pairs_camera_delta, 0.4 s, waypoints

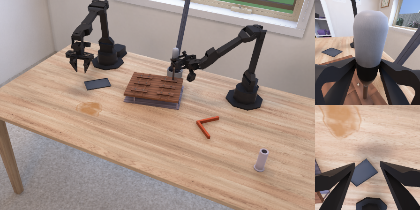R -428 -194 1812, -4 81 59, -97 -18 17, 48. L 96 -263 1859, -68 -23 70, 72 -38 58, 36. Camera 1085, 4 -81 -59

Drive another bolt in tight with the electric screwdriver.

R: position x=+0 y=+0 z=+0 rotation rx=+0.0 ry=+0.0 rz=+0.0 grip=-1 | L: position x=+1 y=+1 z=-1 rotation rx=+0.1 ry=+0.2 rz=+0.2 grip=-10
